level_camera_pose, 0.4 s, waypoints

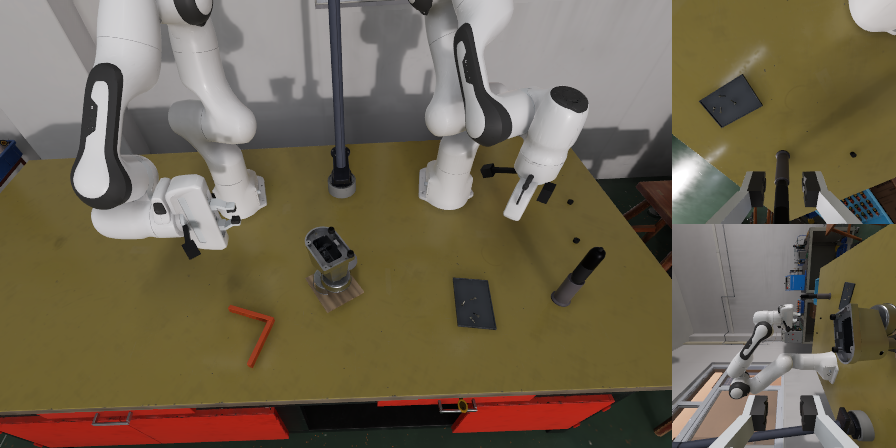R -247 551 535, 100 0 2, 0 100 0, 27. L 416 640 622, -1 100 -1, 59 1 81, 30. Camera 884, -3 74 67, 100 4 0
R438638384600500502500600500027 L604660405499600499559501581030

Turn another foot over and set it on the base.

L640670421500600500541500591030
